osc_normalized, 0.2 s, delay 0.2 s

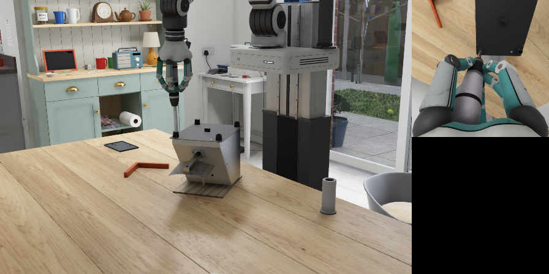R 579 172 347, -3 -9 -100, 31 95 -10, 18, tips 0 -31 149, 16 -3 146, 4 8 141, -7 10 142, -18 3 145. Base. Camera 1339 1481 571, -54 -81 -24, -83 56 -2

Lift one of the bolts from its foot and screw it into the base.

[-0.004, -0.015, 0.001, 0.000, 0.000, 0.000, 0.96, 0.000, 0.000, 0.000, 0.000, 0.000, 0.000, 0.000, 0.007, -0.006, -0.001, -0.018, -0.011, 0.000, 0.000, -0.006, 0.000, 0.000, 0.000]
